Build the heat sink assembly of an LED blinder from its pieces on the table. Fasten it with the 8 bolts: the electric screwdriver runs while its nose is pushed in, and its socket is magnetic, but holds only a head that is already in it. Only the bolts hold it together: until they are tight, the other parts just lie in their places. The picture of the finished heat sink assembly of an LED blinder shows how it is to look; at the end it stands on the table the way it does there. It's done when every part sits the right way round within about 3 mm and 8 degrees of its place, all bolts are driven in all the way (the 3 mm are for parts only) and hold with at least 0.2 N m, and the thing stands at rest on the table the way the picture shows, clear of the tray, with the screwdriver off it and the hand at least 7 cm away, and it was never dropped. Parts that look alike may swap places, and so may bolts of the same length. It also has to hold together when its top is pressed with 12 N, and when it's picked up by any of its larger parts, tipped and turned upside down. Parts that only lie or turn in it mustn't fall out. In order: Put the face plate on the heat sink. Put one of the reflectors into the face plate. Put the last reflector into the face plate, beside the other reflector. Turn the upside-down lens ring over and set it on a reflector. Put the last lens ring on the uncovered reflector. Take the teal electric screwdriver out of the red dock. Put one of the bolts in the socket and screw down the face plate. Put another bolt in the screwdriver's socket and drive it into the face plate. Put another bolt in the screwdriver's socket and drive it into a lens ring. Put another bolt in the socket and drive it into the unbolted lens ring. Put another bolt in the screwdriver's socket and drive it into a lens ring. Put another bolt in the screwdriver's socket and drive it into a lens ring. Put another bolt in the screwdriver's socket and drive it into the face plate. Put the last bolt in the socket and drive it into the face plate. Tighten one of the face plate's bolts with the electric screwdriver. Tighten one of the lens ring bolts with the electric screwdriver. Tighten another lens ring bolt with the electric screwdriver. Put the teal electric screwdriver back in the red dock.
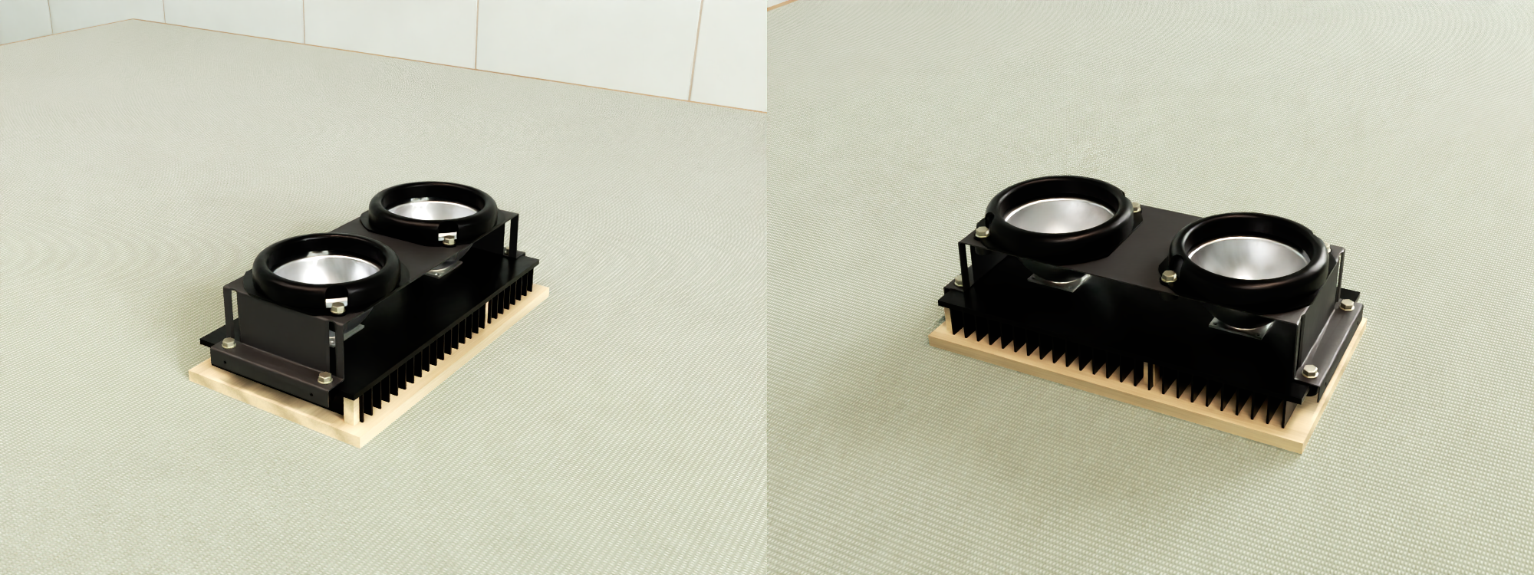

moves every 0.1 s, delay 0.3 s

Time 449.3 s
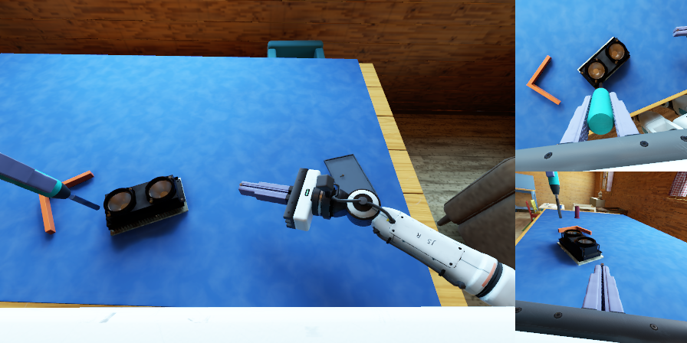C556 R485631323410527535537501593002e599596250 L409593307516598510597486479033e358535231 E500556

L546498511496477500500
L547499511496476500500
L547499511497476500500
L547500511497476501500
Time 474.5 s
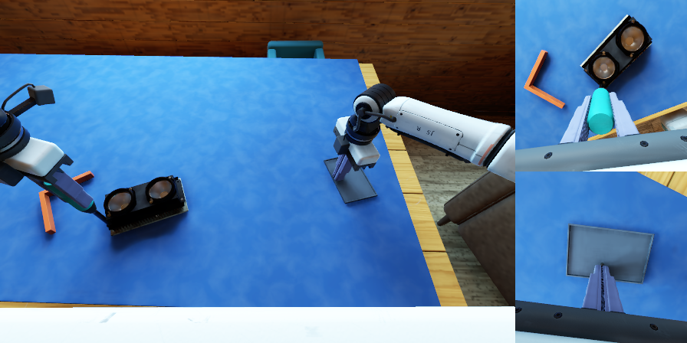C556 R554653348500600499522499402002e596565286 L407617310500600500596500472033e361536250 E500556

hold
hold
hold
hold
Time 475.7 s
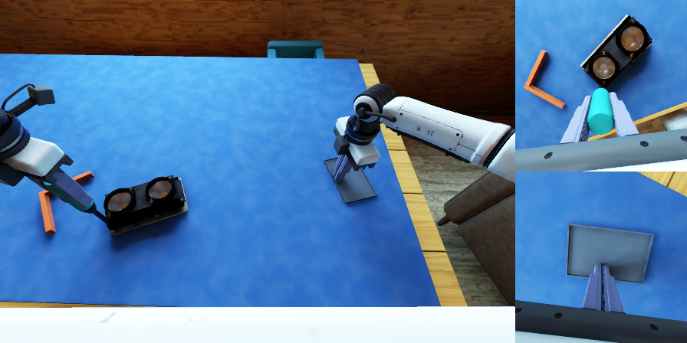C556 R554653348500600499522499402002e596565286 L407617310500600500596500471033e361536250 E500556

hold
hold
hold
hold
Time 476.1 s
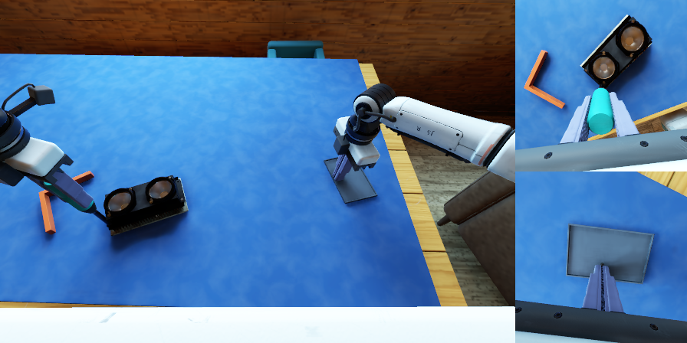C556 R554653348500600499522499402002e596565286 L407617310500600500596500471033e361536250 E500556

hold
hold
hold
hold
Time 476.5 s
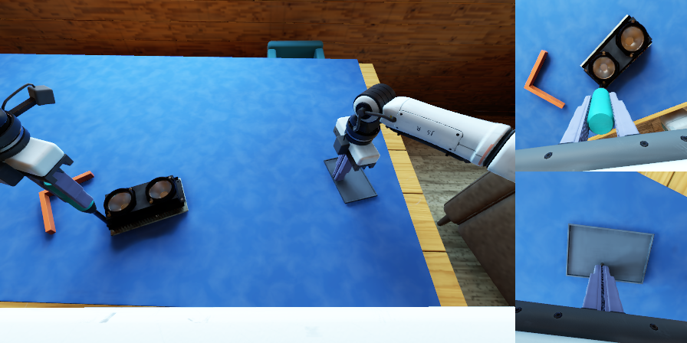C556 R554653348500600499522499402002e596565286 L407617310500600500596500471033e361536250 E500556

hold
hold
hold
hold
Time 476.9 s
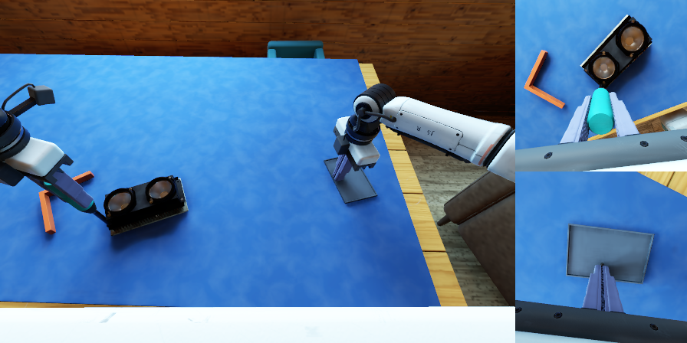C556 R554653348500600499522499402002e596565286 L407617310500600500596500471033e361536250 E500556

hold
hold
hold
hold
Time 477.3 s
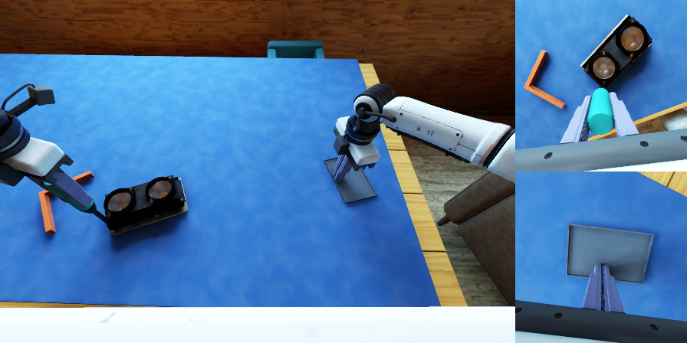C556 R554653348500600499522499402002e596565286 L407617310500600500596500471033e361536250 E500556

hold
hold
hold
hold
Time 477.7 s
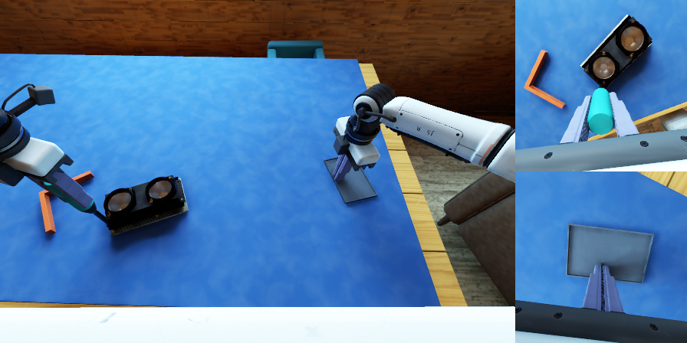C556 R554653348500600499522499402002e596565286 L407617310500600500596500471033e361536250 E500556

hold
hold
hold
hold
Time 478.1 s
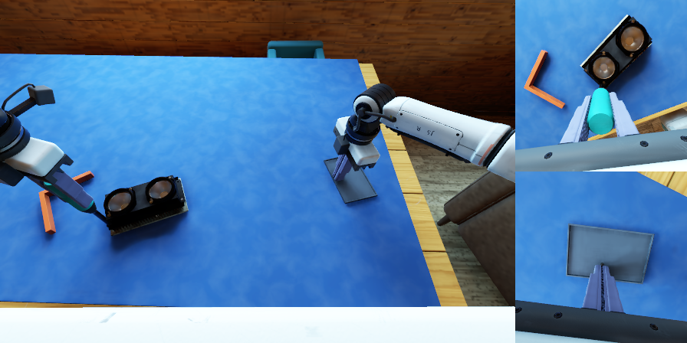C556 R554653348500600499522499402002e596565286 L407617310500600500596500471033e361536250 E500556

R500498500 L500504498
R500492500 L500500500
R499483500500499501500 L500498501498500499500
R498474499500498501500 L497499502498500497500
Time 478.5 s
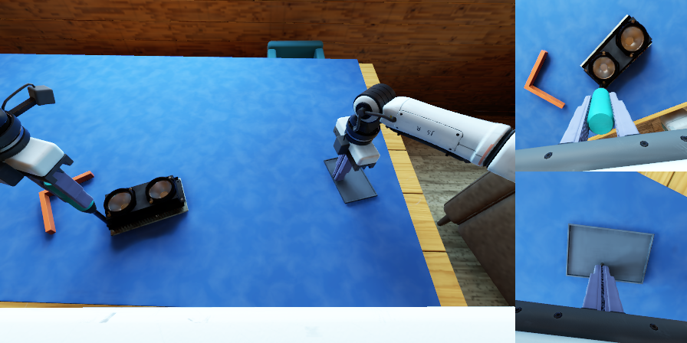C556 R554653348500600499522499402002e596565286 L407617310500600500596500471033e361536250 E500556

R492472497501493503500 L494501502497500494500
R482478495504482508500 L491501504496500491500
R474488492507473512500 L489502505494500489500
R469495490510467514500 L488503506494500487500
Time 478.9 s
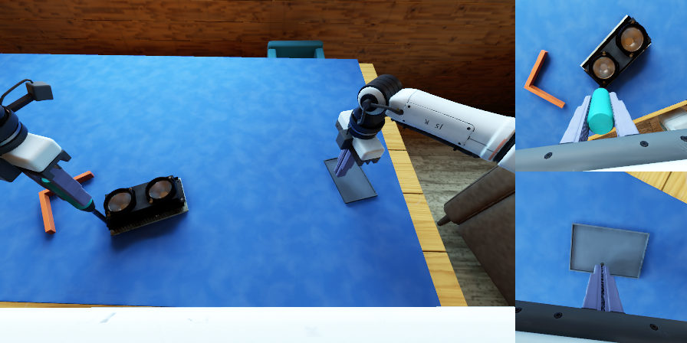C556 R554646347499600499523500403002e598563285 L407616311501600498596498471033e361536250 E500556

R466497490513464515500 L487504506494500486500
R465498490515464515500 L486505506494500486500
R465498490518465514500 L487505506494500486500
R466497490521466513500 L488506505494500487500
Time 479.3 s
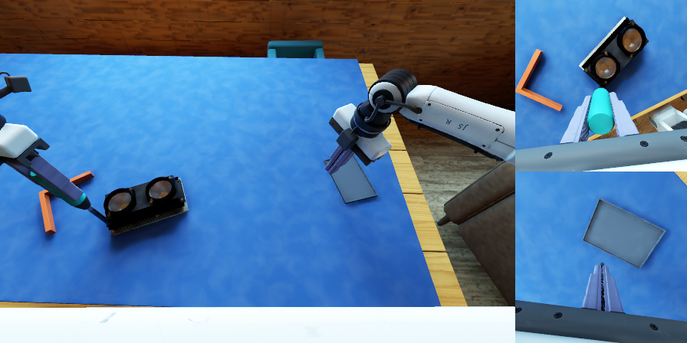C556 R543639344483598507556515419002e605562281 L402616313518598490594480473033e361537250 E500556

R466496490523466512500 L491505505495500490500
R465496490526468511500 L494503504497500493500
R465496489528470511500 L497500503499500496500e503499508
R466496488530471510500 L499498501500500498500
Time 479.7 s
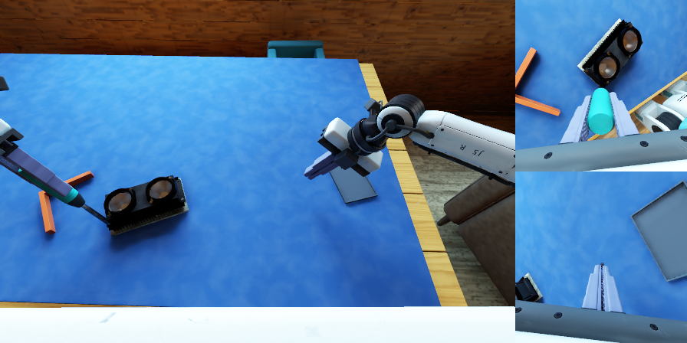C556 R527637339458589516582545466002e610565274 L396618316539590481587457476033e363539255 E500556

R467497489531474509500e501512489 L500496501
R468497489531477508500 L500495500
R470496490532479507500 L499494500
R472496490532482506500 L498492499
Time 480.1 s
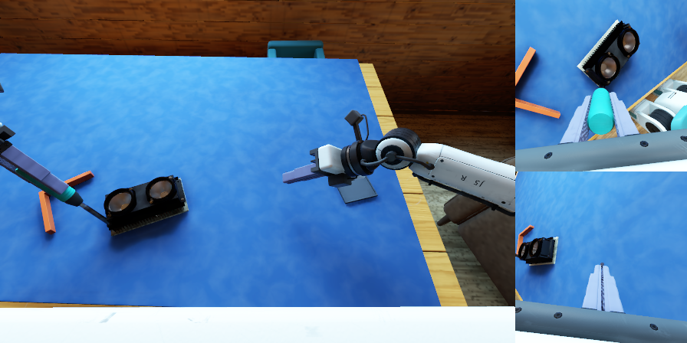C556 R511635333435572525576559527002e612571267 L394618317545587478584451478033e365540259 E500556

R473497490531485505500e488531480 L497491499
R473497490531487505500 L499489499501500501500
R474496490531488505500 L502487498501500503500
R479496492526491503500 L506480496503500507500
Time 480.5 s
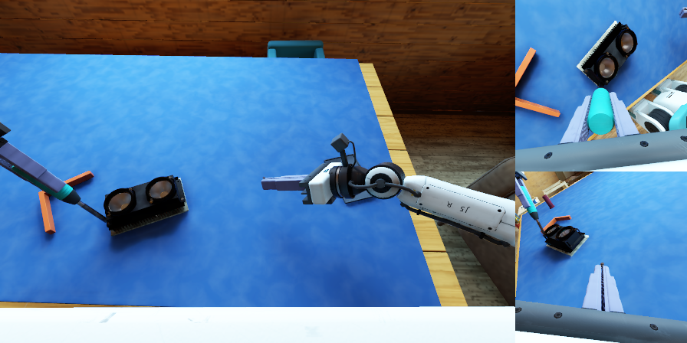C556 R498633328420551532555541573002e610578263 L393616317545586478584450478033e365539259 E500556

R486497495518495502500 L509471494505500511500
R493498497510497501500 L512464493506499513500
L514462492505498514500
R500500499501500500500 L520467494504495512500
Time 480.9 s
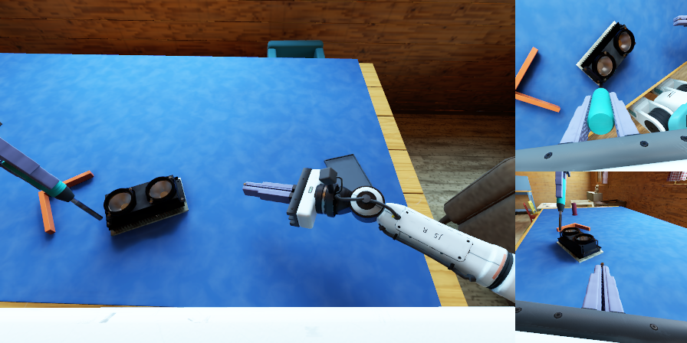C556 R487632323411530535538505592002e600595250 L395608316538591481588459476033e362535252 E500556

R500500499 L527475497502490510500
L535485501499485507500
L543493504498481505500
L548498506498479504500e511491528
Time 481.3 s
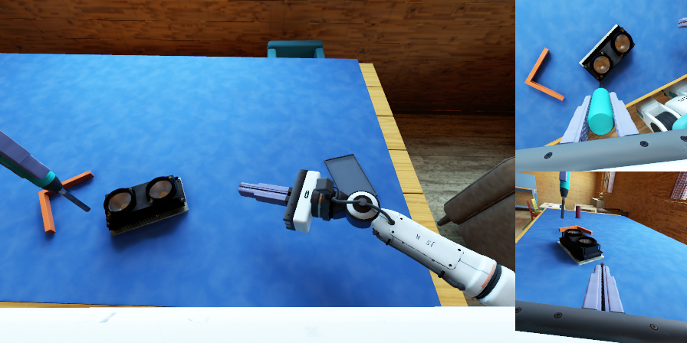C556 R486632323410527536537499593002e599596249 L400595313521597490595477477033e361533248 E500556

Re498501499 L549499506498478503500
L549498507498477503500
L549500507499477503500
L549500507499477503500
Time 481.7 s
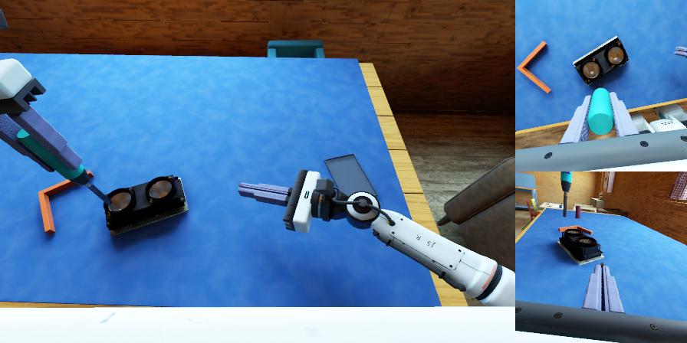C556 R486631323411527536537499593002e599596249 L421591315512599493599488508033e366528261 E500556

L549497508499477503500
L548498507499477503500
L548499507500477502500
L548500507500477502500
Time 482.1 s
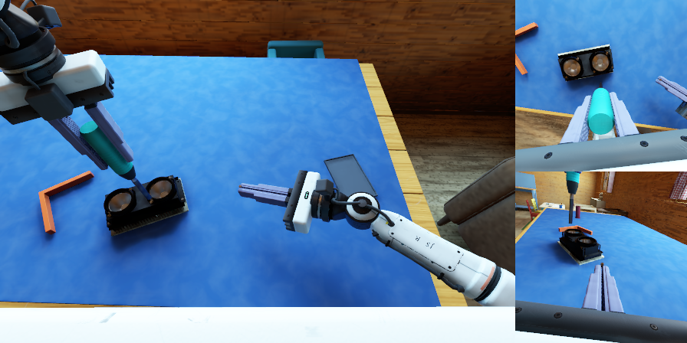C556 R486632323411527536537499593002e598596248 L439592318509599494593494537033e373526273 E500556

L548500508500477503500
L548500507501477503500
L547500506501477502500
L543499506501479502500
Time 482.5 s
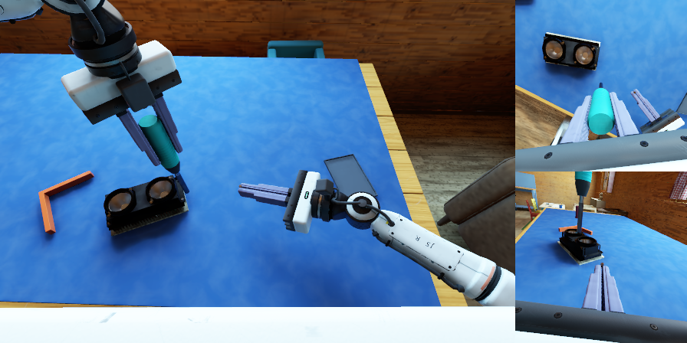C556 R486632323411527536537499593002e598596249 L460592322506600496575498567033e388523288 E500556

L539498506501481502500
L530498504501485501500
L520498502501490500500
L510499502501495500500
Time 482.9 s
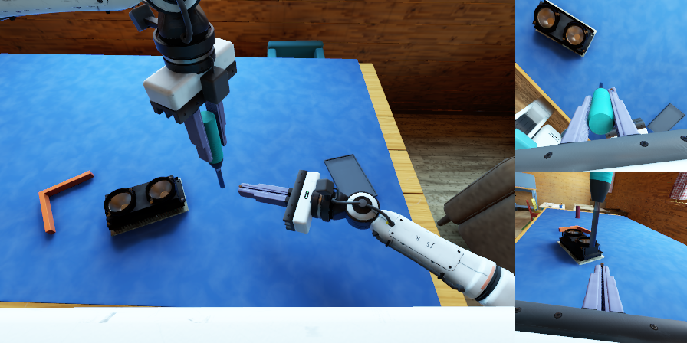C556 R486632323411527536537499593002e598596249 L481593325501600498545501589033e412520300 E500556

hold
L500499500
hold
hold
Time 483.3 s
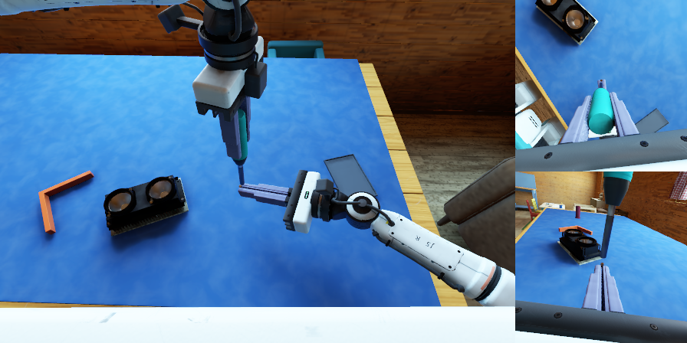C556 R486632323411527536537499593002e598596249 L489592326500600499533500594033e418519301 E500556

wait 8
L500500500
L498503501
L497506501
L496507501
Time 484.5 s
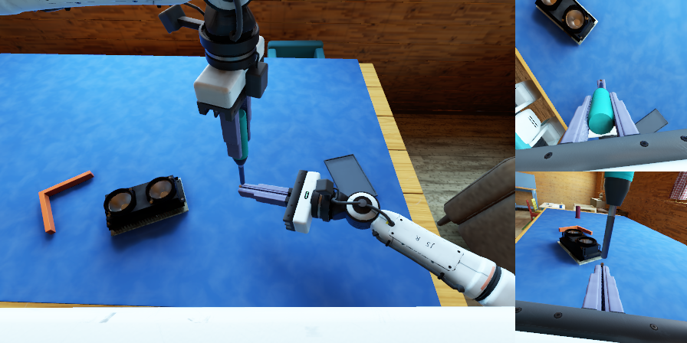C556 R486632323411527536537499593002e598596249 L488592326501600499533500594033e417519301 E500556

L497506501
R500499500 L498505500
L499503500
L500501500
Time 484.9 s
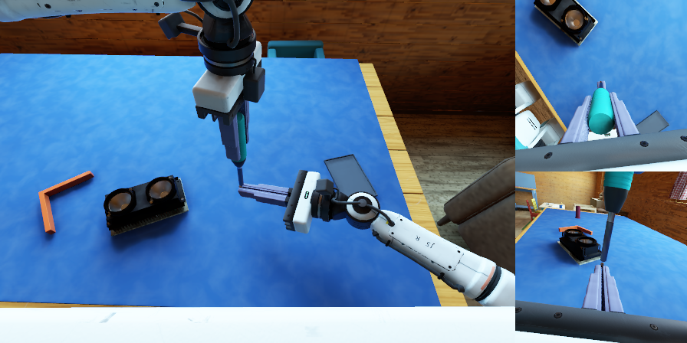C556 R486632323411527536537499593002e598596249 L487595327501600499533500594033e416521301 E500556

L500501500500504500500
L501501500500518500500
L500500500500532500500
R500499500 L500500500500538500500
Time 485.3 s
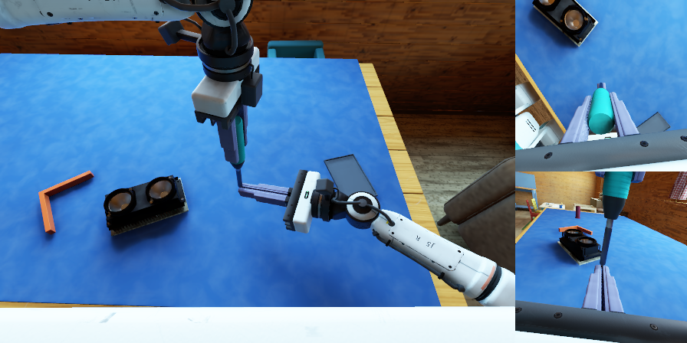C556 R486632323411527536537499593002e598596249 L487597327500600499533500594033e416521301 E500556

L500499500500539500500
L500500500500539500500
L500500500500539500500
L500500500500539500500
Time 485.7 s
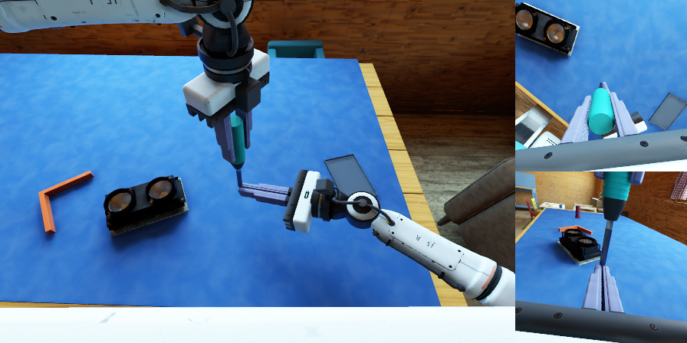C556 R486632323411527536537499593002e598596249 L488597327500600499568500573033e416523302 E500556

L500500500500539500500
L500500500500539500500
L501500500500539500500e500500500
L501500500500540500500
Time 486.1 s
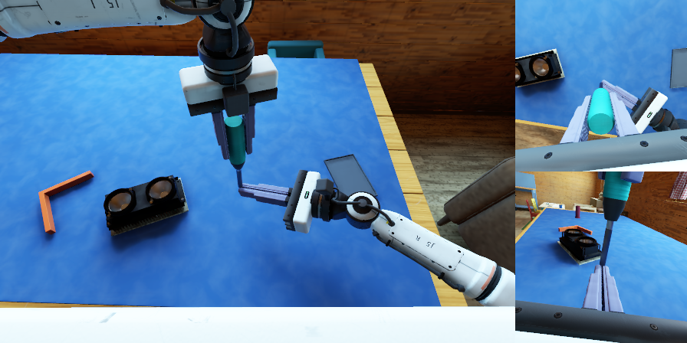C556 R486632323411527536537499593002e598596249 L489597326500600499597501523033e416525302 E500556

L500500500500540500500
L500500500500539499500
L500500500500535499500
L500500500500521500500
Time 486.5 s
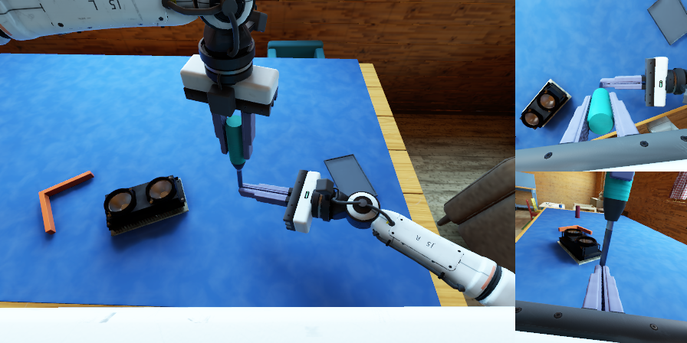C556 R486632323411527536537499593002e598596249 L490598325499600499593500463033e416525302 E500556

hold
hold
hold
hold
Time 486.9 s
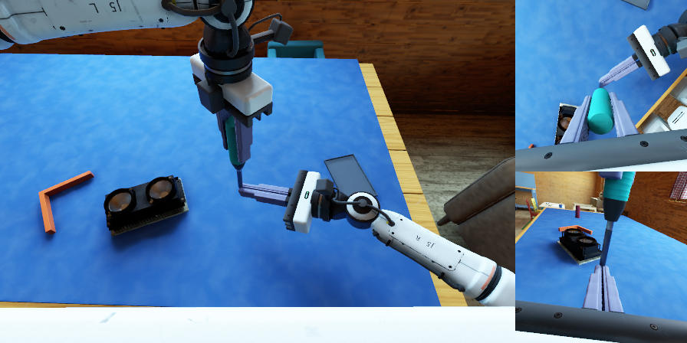C556 R486632323411527536537499593001e598596249 L489598324499600499566500425033e416527302 E500556

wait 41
R500499500500500500514
R500499500500500500508
hold
hold
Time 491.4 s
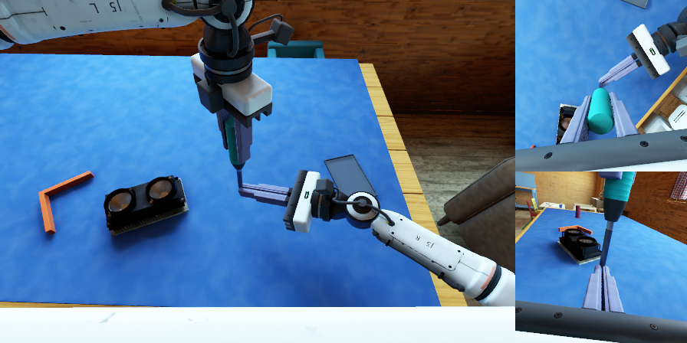C556 R486632323411527536537499593002e598596249 L489598324499600499566500424033e416527302 E500556

hold
hold
hold
hold
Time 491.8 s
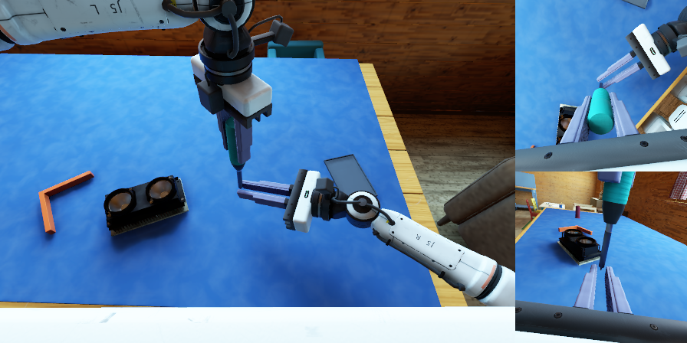C556 R486632323411527536537499593016e599596249 L489598324499600499566500424033e416527302 E500556

hold
R500501500
hold
hold
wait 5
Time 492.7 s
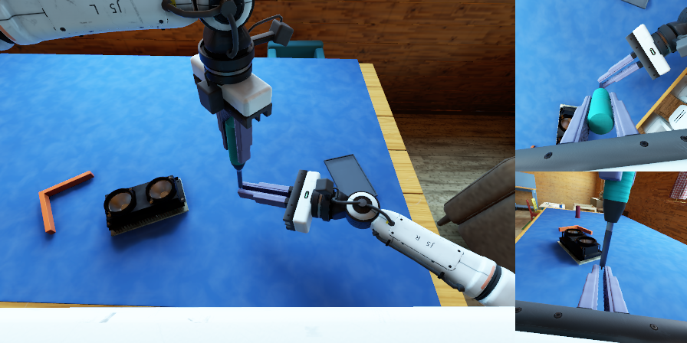C556 R486632323411527536537499593010e598596249 L489598324499600499566500424033e416527302 E500556

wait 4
R502499499 L500497499
R507497497 L500492499
R511496496 L500488500
R513496496 L500486500
R513495496501499499503 L499489500500498500500
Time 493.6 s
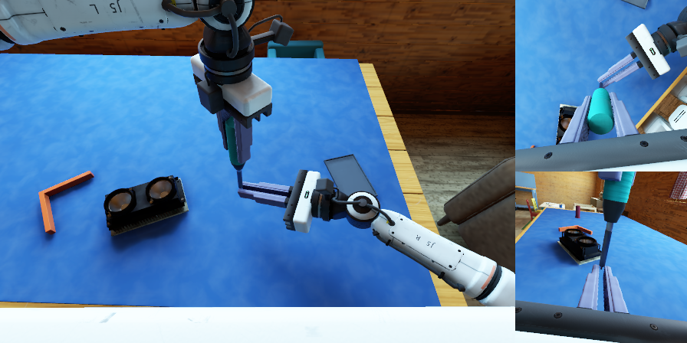C556 R486632323411527536537499593010e599596249 L489598324499600499566500424033e416527302 E500556

R512495496503498496500 L495494502500493500500
R515493496505497490508 L489499504500484500500
R523489493507495483500 L482501507500472500500
R532485489510492478515 L476502509500462500500
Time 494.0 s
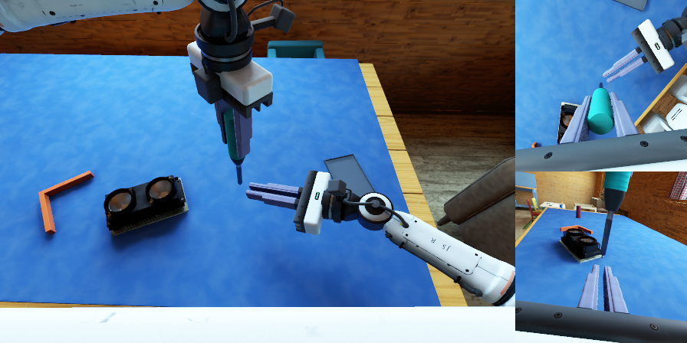C556 R492630321411528535536498593010e604592246 L489593324499600499567500426033e415524302 E500556

R538483486511489474500 L472501509500456500500
R541481485511487471507 L470502509500453500500e479496491
R543479486510484471500 L469502511500451501500
R544478486509482471507 L469501511500451501500
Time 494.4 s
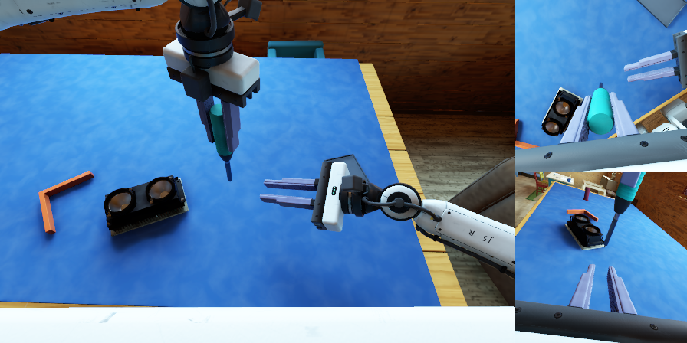C556 R501626318417544533527481594025e615578251 L482593328499600498590500457033e410524300 E500556

R545477485507481472500 L470501510500451501500
R546476485505479472507 L469502510501451501500
R546477485503477473500 L469503511501450501500
R545478484502476473507 L469503511500450500500
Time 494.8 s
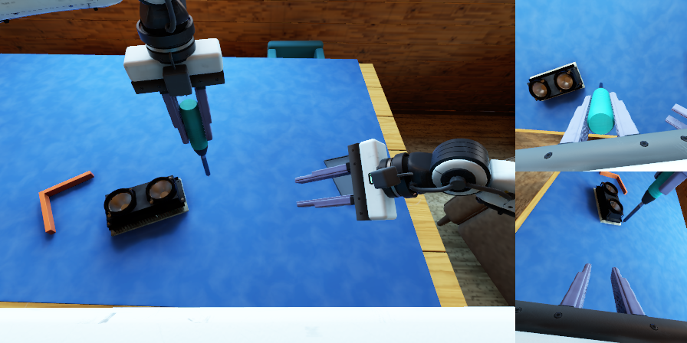C556 R521617311436572525493461592039e625561252 L468595334500600498596501529033e401524296 E500556

R544476484500476474500 L470503511500451500500e486498490
R542476484497476476506 L473506509500457500500
R539478484495477478500 L480514506500470501500
R533482487495480482500 L488520503500483501500
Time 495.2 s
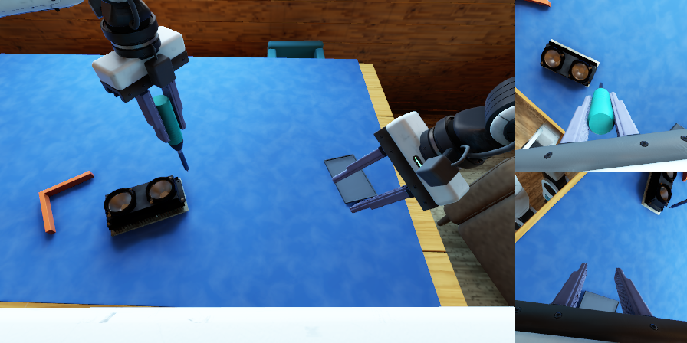C556 R545606304468594514444470577053e627550256 L451596340500600499541501591033e392524291 E500556

R522487490496486487500 L495518501500493500500
R513492493497492492500 L498512499
R505497496498496497500 L499506499
R501500499499498499505
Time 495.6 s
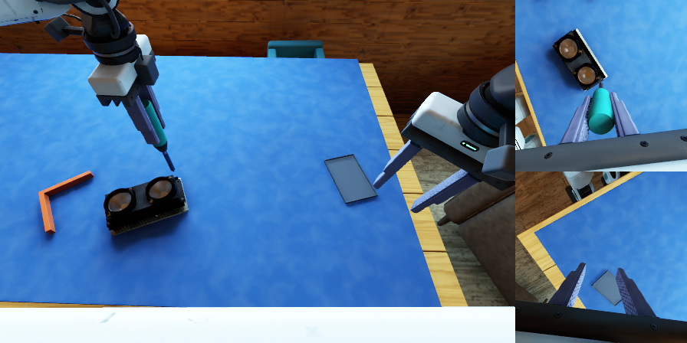C556 R560597299492600504420491559059e625546260 L443602342500600499504501600033e390526289 E500556

hold
R500500500499500500500
hold
hold
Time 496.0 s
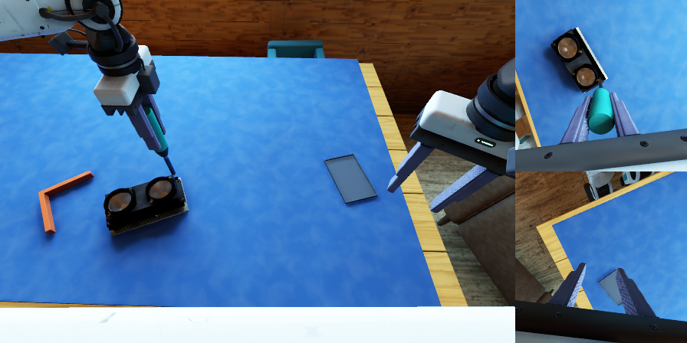C556 R563595297499600501415498553059e625546262 L442606342500600499502501600033e389527289 E500556

R500500500500500500497
hold
hold
hold
